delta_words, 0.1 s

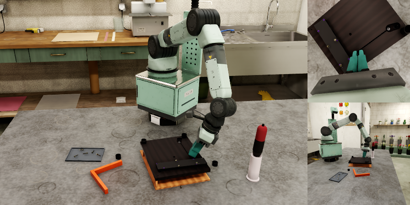R 154 641 975, -41 91 9, 20 -1 98, 6. Camera 712, 0 40 92, 100 0 0

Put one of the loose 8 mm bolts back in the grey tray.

R left 11 up 18 away 2 cw 1 close 6
